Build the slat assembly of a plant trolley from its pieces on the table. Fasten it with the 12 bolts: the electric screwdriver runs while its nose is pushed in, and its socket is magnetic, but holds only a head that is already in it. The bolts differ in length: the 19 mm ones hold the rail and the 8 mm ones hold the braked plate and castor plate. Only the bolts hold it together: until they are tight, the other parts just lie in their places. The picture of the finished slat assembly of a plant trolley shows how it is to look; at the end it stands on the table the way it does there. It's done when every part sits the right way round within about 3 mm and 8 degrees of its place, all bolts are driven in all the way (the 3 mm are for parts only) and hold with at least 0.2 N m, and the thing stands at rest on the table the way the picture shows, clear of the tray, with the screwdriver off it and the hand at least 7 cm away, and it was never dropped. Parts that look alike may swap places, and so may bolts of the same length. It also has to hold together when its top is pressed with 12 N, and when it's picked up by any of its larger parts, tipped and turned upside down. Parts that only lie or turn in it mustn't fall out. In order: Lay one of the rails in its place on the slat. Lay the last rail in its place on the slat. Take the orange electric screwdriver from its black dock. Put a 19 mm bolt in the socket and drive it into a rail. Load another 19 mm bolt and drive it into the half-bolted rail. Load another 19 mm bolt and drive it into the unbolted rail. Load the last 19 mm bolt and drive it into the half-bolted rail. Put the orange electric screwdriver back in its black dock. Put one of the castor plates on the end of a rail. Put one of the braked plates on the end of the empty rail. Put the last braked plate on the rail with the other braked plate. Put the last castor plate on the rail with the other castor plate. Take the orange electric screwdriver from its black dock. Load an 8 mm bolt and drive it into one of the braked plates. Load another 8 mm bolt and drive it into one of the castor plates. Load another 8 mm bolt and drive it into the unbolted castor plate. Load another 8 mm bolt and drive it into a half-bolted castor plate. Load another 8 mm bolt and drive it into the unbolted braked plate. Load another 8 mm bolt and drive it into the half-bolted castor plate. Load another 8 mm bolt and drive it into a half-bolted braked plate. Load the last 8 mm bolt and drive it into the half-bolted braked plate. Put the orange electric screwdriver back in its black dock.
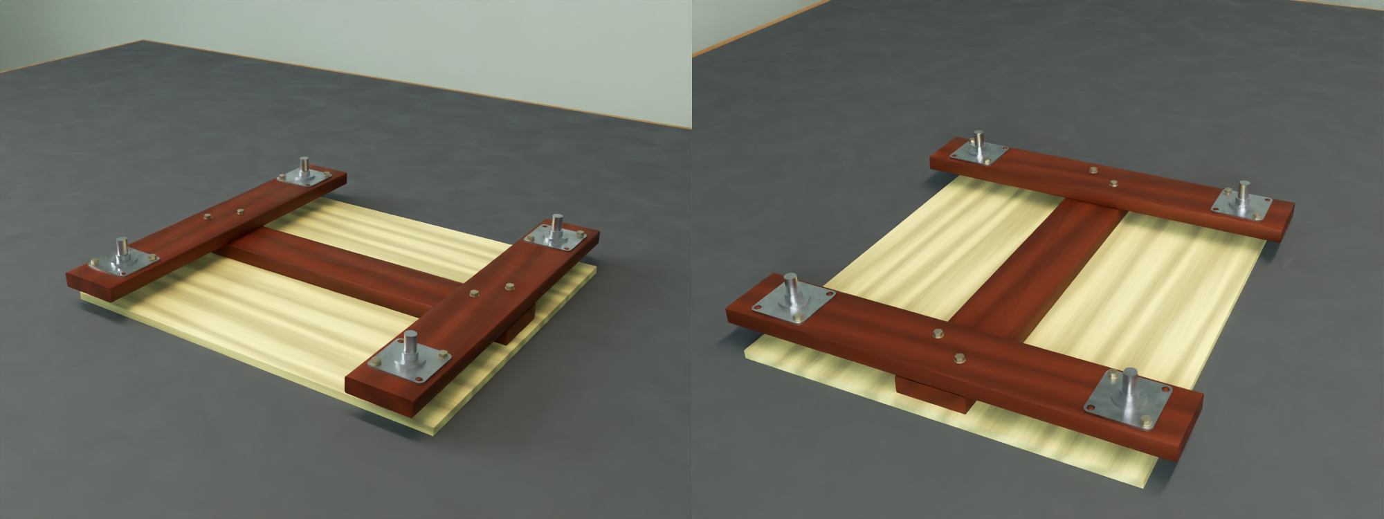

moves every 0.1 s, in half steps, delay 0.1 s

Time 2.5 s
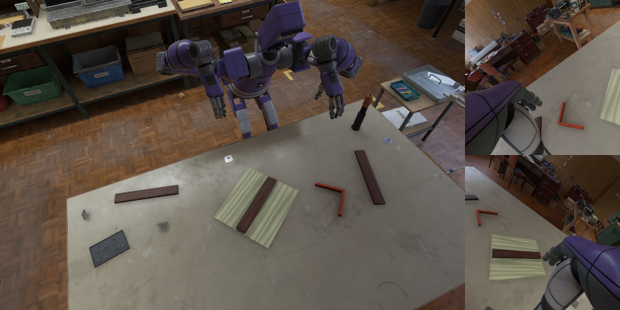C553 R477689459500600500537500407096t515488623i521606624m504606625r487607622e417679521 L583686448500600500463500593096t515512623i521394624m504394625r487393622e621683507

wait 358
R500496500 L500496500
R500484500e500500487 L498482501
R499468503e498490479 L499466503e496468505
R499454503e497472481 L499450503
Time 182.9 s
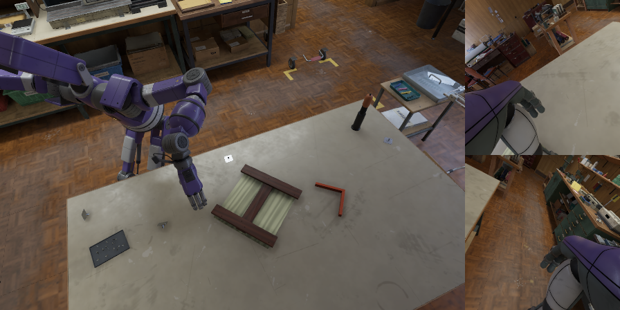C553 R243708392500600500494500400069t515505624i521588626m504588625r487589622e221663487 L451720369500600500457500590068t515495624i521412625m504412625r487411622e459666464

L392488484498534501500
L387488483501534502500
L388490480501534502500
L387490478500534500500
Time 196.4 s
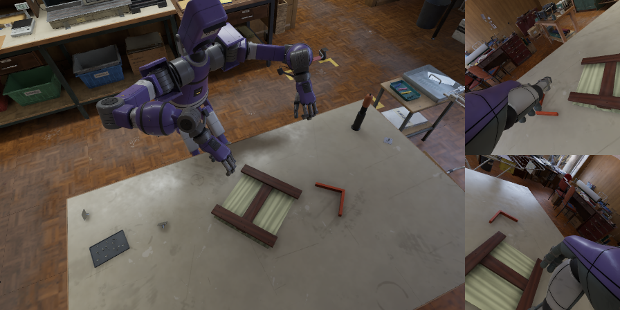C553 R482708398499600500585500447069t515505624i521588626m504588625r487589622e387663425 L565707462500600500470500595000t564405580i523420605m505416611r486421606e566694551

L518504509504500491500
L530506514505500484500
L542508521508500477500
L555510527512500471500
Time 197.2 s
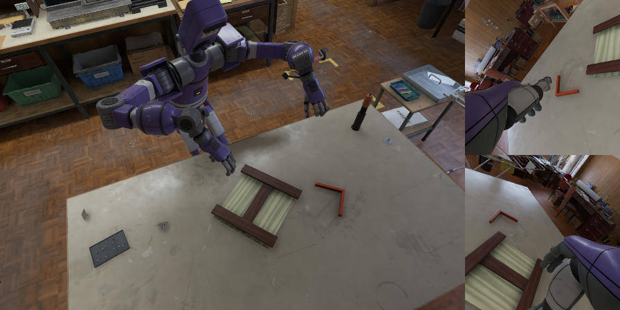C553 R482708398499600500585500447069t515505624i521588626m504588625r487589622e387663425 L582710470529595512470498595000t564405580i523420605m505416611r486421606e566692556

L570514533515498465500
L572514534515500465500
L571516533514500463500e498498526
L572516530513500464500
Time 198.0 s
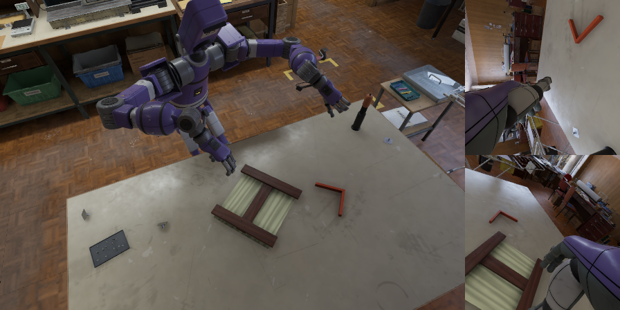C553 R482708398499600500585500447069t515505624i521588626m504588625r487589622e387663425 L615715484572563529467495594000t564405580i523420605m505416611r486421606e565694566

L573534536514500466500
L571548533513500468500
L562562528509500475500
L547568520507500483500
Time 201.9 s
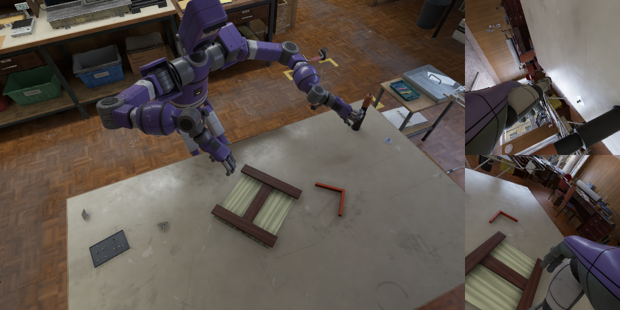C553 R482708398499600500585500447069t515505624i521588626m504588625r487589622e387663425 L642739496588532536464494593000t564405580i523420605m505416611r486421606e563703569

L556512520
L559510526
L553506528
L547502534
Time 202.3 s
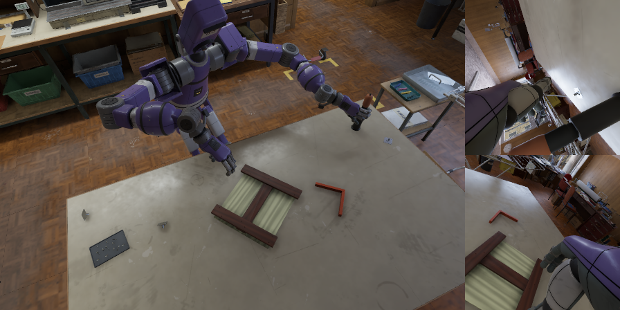C553 R482708398499600500585500447069t515505624i521588626m504588625r487589622e387663425 L652741500588532536464494593000t564405580i523420605m505416611r486421606e563704566

L537500537
L530500536
L520500530
L511500526
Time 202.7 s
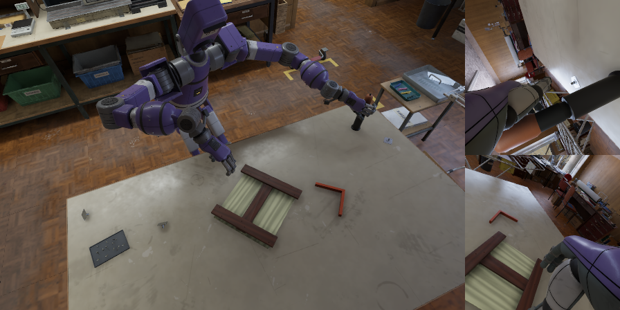C553 R482708398499600500585500447069t515505624i521588626m504588625r487589622e387663425 L661742508588532536464494593000t564405580i523420605m505416611r486421606e563704567

L503500523
L500502521
L499502519
L499500514
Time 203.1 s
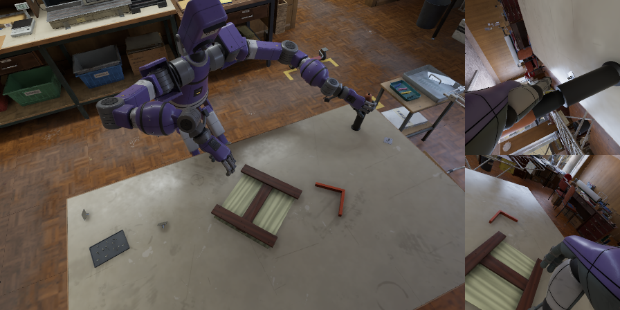C553 R482708398499600500585500447069t515505624i521588626m504588625r487589622e387663425 L662742513588532536464494593000t564405580i523419605m505416611r486421606e563703570

L499500512
L499500512
L498500510
Li500502499r501501500
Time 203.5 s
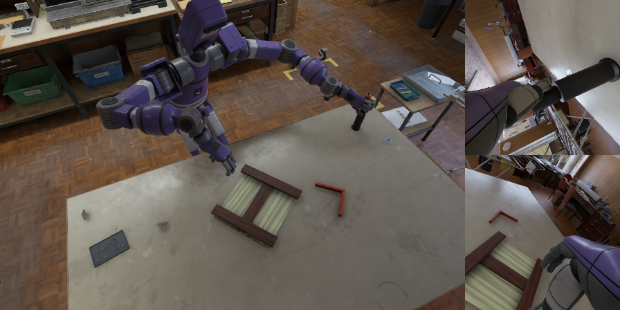C553 R482708398499600500584501447069t515505624i521588626m504588625r487589622e387663425 L662742515588532536464494593000t564405580i523418605m505416611r486421606e562702573

L500500504
hold
Li500507495m500507495r500506495
Lt500499499r500507495
Lt498498499i500507496m500507496r500506496
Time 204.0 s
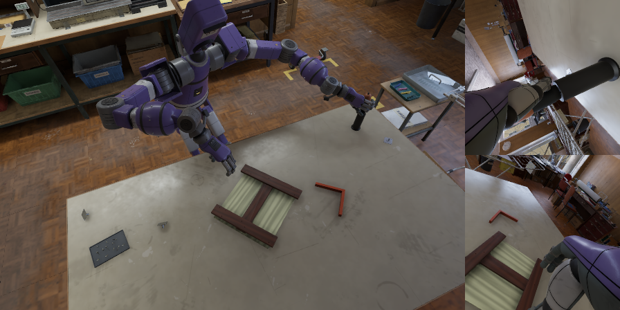C553 R482708398499600500585501447069t515505624i521588626m504588625r487589622e387663425 L662742515588532536464494593000t564405580i523420603m505420608r487424603e562702573

L498500501500502500500t496498499i500506497m500505497r500505498
Lt496498499i500506497m500506497r500505497
L499500503t496498499i500506497m500506497r500505497
L501500502501502502500t496498499i500507497m500506496r500505497
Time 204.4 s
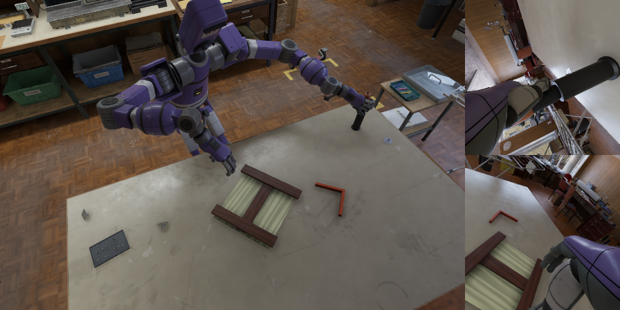C553 R482708398499600500585501447069t515505624i521588626m504588625r487589622e387663425 L662742515588532536464494593000t560402579i523424602m505427604r487431599e562702573

L502500499t496498499i500507496m500506496r500505496
L502500499501502502500i500508496m500506495r501506496
L503498501502502504500t498499500i500507496m500506495r501505496
L503498501t498500500i500506496r500504497
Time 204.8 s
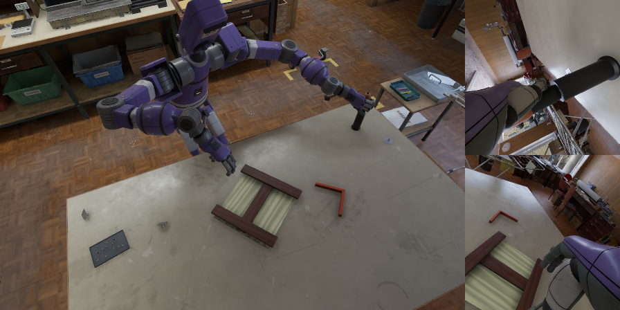C553 R482708398499600500585501447069t515505624i521588626m504588625r487589622e387663425 L663742515588532536465493593000t556400578i523429600m505435599r488438594e563702572

L502498499502502504500m500504496r500503497
L502498499t500501500i500505497m500504496r500503497
L502498499501502502500t504502501r500503497
L502498499501500502500t507503502m500503496r500503497
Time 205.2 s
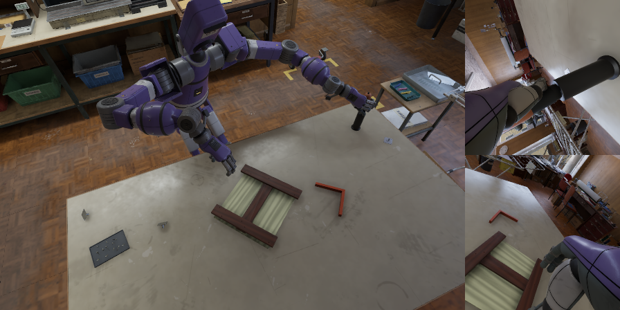C553 R482708398499600500585501447069t515505624i521588626m504588625r487589622e387663425 L664742514587533536465491593000t555400577i523432599m505439595r488442590e563702571

L503498501502500504500t509504502i500504497m500503496r500503497
L504498500502502504500i500504497m500503496r500503497
L504498500i499504497m500503496r500502497
L503498501503502501500i499504497m500503496r500502497
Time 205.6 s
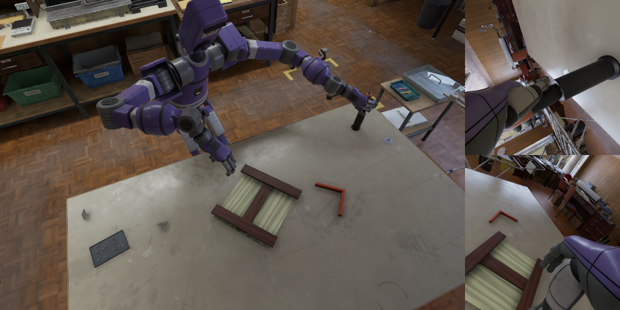C553 R482708398499600500585501447069t515505624i521588626m504588625r487589622e387663425 L665742514587534536466489593000t562402578i523435598m505442593r488445588e563702569

Li500504497m500503496r500502497
Li500504497m500503496r500502497
Li500504497m500503496r501502497
Li500504497m500503496r501502497
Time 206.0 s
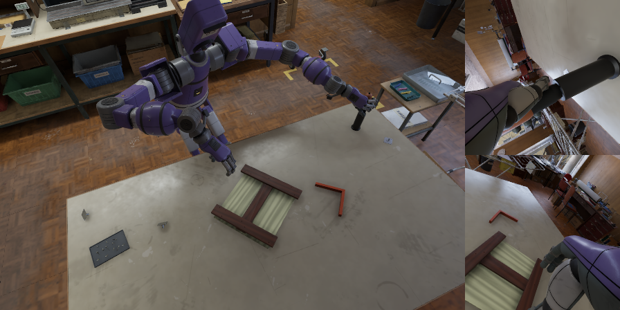C553 R482708398499600500585501447069t515505624i521588626m504588625r487589622e387663425 L665742514587534536466488593000t562402578i522438596m505445592r487447586e563702569

Li500504497m500503496
Lm500503496r500502497
Li500504496m500503496r500502497
Lm500503495
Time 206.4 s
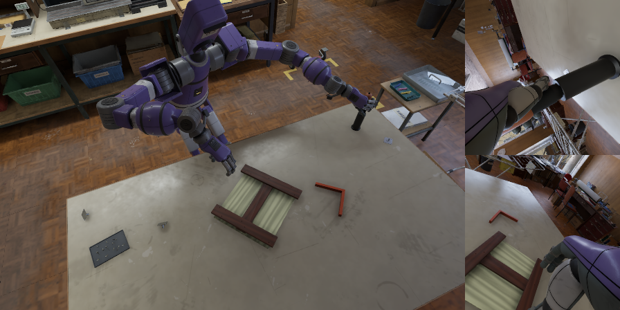C553 R482708398499600500585501447069t515505624i521588626m504588625r487589622e387663425 L665742513587534536466488593000t562402578i522440596m505448590r488449585e563702568

Li500504496r500502496
Lm500503495
L500498504501500502500i499504496r500502496
hold
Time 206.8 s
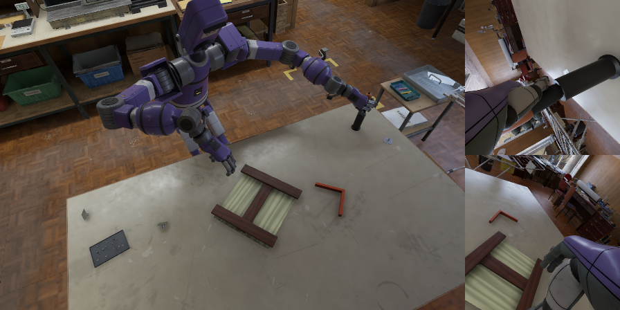C553 R482708398499600500585501447069t515505624i521588626m504588625r487589622e387663425 L665742513587534536466488593000t561402578i523442594m505451589r488451584e563702568

Li500504496m500502495r500502496
Lm500502495
Li500503496m500502495
L499498503i499503496m500502495r500502496
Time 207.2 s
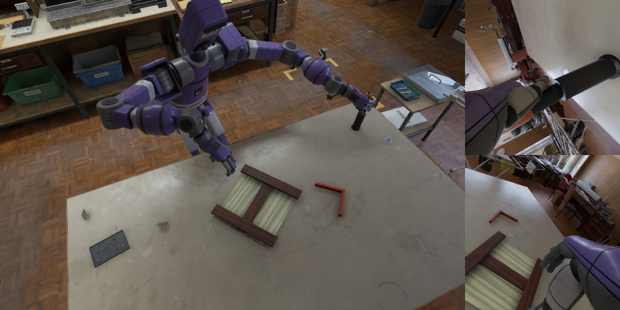C553 R482708398499600500585501447069t515505624i521588626m504588625r487589622e387663425 L665742513587535536466488593000t561402577i523445593m505453588r488453583e563702568

L498496501m500502495
L499494498i500503496m500502495
Li501503496m500502495r500501496
L501494497i500503496m500502495r500501496
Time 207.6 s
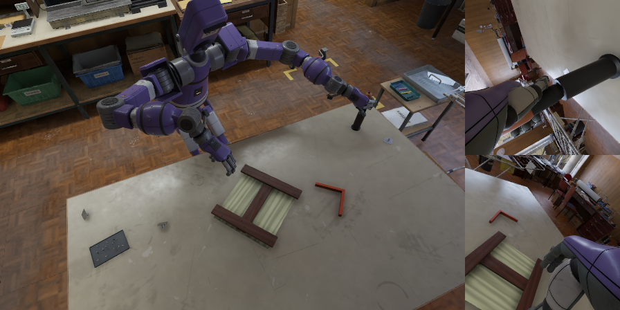C553 R482708398499600500585501447069t515505624i521588626m504588625r487589622e387663425 L665741513586534537465488593000t561402578i521447592m505454586r488455582e564702568

L503494494i500503496r500501496
L505494493i500503496m500502495r500501496e504492491
L504492491i500503496m500502495r500501496
L503486494i500503496m500502495r500501496
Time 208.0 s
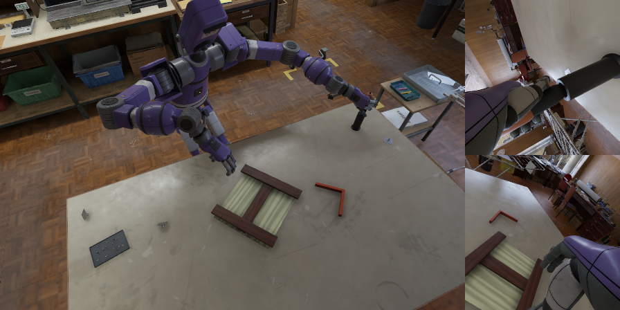C553 R482708398499600500585501447069t515505624i521588626m504588625r487589622e387663425 L666741512587534536466488593000t563403578i522450591m505457585r489457581e564701567

L502482495i500503496m500501494r500501496
L503480496i500503496m500501494r500501495
L503476496i500503496m500501494
L503474496498500501500i500503496m500501494r500501495
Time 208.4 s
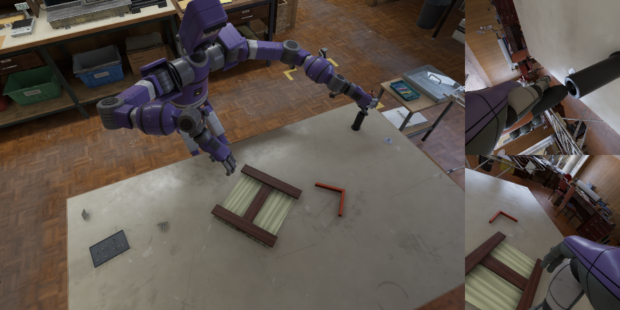C553 R482708398499600500585500447069t515505624i521588626m504588625r487589622e387664425 L667737511587534536466488593000t564403578i522452589m505459583r489458580e564700566

L502474499i500503495m500501494
L502470499m500501494r500501495
L502462499i500503495
L500452500m500501494
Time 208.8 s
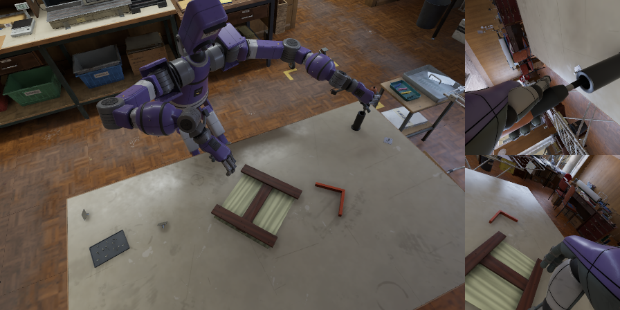C553 R482708398499600500585501447069t515505624i521588626m504588625r487589622e387664425 L667731511587535536466488593000t564403578i522455588m505461582r489460578e565697566

L499438503r500501495
L498432501i500502495m500501494
L500430500i500502495m500501494
L495434496i500502495m500501494r499500495
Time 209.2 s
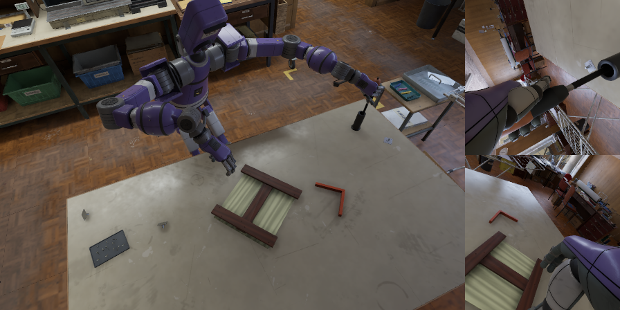C553 R482708398499600500585501447069t515505624i521588626m504588625r487589622e387664425 L667718511587534536466488593000t564403578i521456587m506462581r489462577e565693568

L489434492498502501500i500502495m499500494r499500495
L468448478498508501500i500502495m499500493e499478514
L444472462500514500500i500502495r500500495
L423488448500518500500i500502495m500500493r500500495
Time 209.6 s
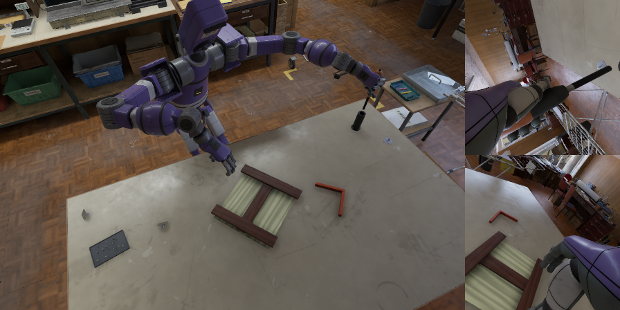C553 R482708398499600500585501447069t515505624i521588626m504588625r487589622e387663425 L665707509588535534468488594000t564404578i521457586m505463580r489463576e565689569

L413498442501520502500i500502495r500500495
L410496441500522500500i500502495m500500493r500500494
L410496441498522501500i500502495
L409496439499522503500
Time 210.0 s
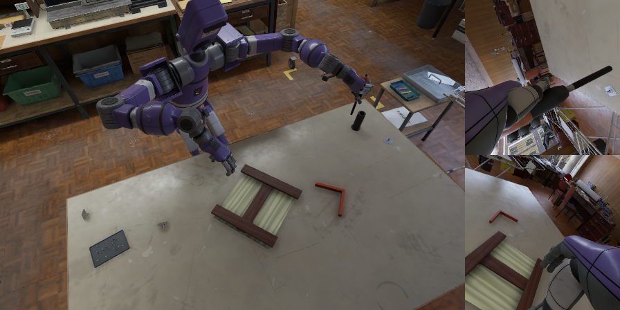C553 R482708398499600500585501447069t515505624i521588626m504588625r487589622e387663425 L647705497592534521483488598000t564404578i521459585m505465578r489464575e564689575

L411494438499520503500i500502495m500500493r499500494e501494497
L412494436498520501500
L413496437500522500500i500502495
L411500438501522502500m499500493r500499494
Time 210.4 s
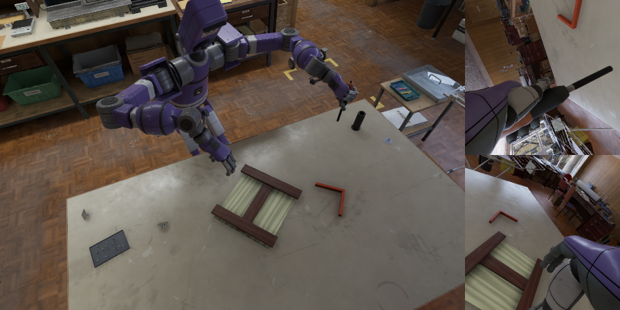C553 R482708398499600500585501447069t515505624i521588626m504588625r487589622e387663425 L626704481594534504500489599000t564404578i521460583m506466577r489466573e564688575

L414500439499522503500i500502495
L416498443499522503500r500499494e506498477
L413498442500522500500i500502495m500500493
L417496444500520500500r499499494
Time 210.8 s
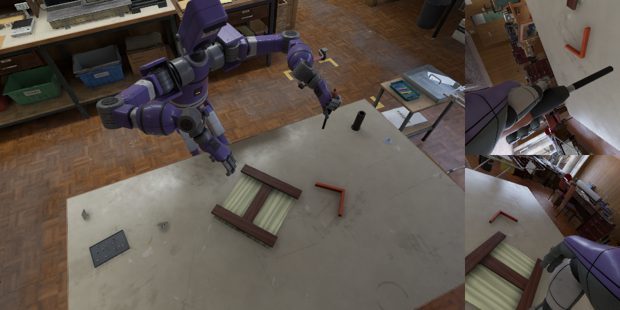C553 R482708398499600500585501447069t515505624i521588626m504588625r487589622e387663425 L609704469593535490515488598000t564404578i521461583m505467576r489466573e565689571

L416496443501522502500i500502495
L415498441501522502500m499499493r499499494
L413498442498522501500i500502495e504500455
L414498444499522503500m499499493r500499494
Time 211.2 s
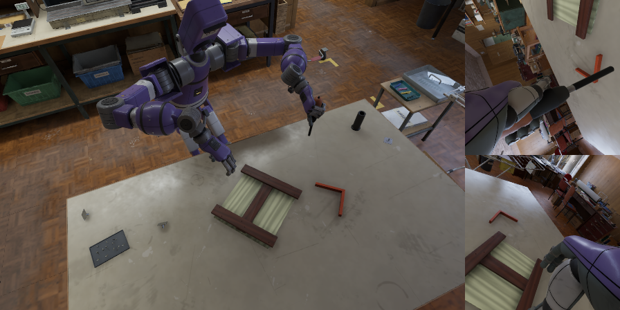C553 R482708398499600500585501447069t515505624i521588626m504588625r487589622e387663425 L589704455590534474532488594000t565404578i521463582m506468575r489467571e566690563

L413494442501522502500i500502495
L419498445501520502500
L429498451500518500500i500501495m500499493r499499494
L446500461500514500500i500501495
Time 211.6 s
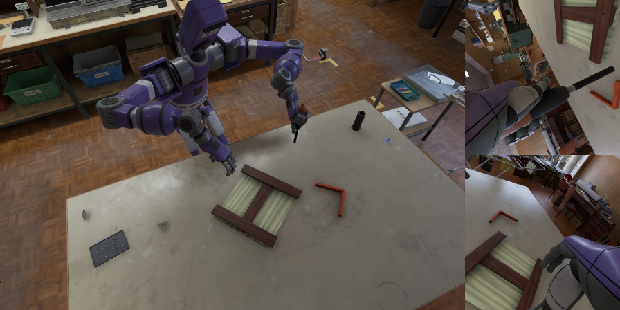C553 R482708398499600500585501447069t515505624i521588626m504588625r487589622e387663425 L570703442585535461546488588000t565404578i521463581m506468574r489468571e566691552

L455498470501512502500e498496467
L468498478499508503500i500501495m499499493r500499494
L480496488
L489496492500504500500i500501495m499499493
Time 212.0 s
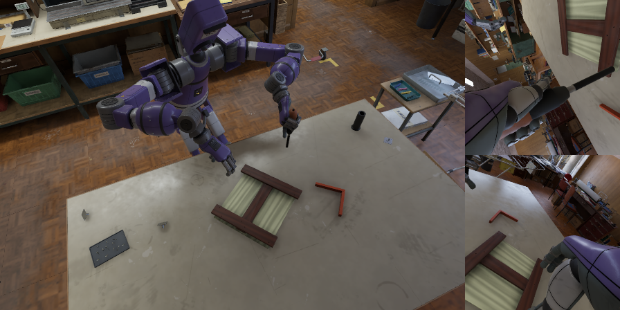C553 R482708398499600500585501447069t515505624i521588626m504588625r487589622e387664425 L562703437582535455552488585000t565404578i521464580m506469573r489469570e566691545

L496498497i500501495r499499494
Lm499499493
Li500501495
Lm499499493r499498494
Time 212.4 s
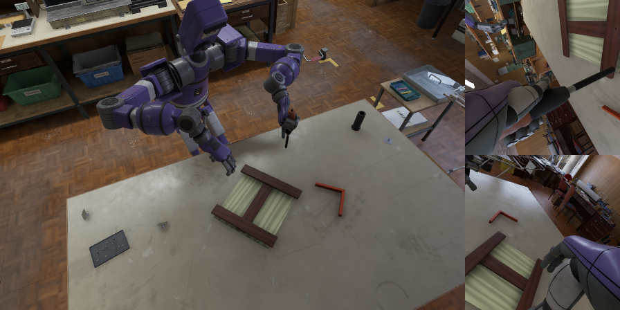C553 R482708398499600500585500447069t515505624i521588626m504588625r487589622e387664425 L561703435582534453553488584000t565404578i521465580m506470572r489470569e566691544

Li500501495
hold
Li500501495m499498493
Lr500498494
Li500501495
